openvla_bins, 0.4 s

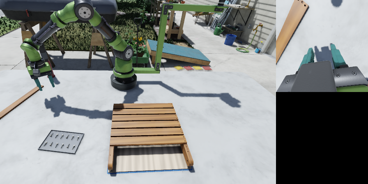R -495 -32 815, -3 80 60, 81 -34 48, 50. Camera 551, 5 -80 -60

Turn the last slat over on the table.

89 113 157 124 196 181 135
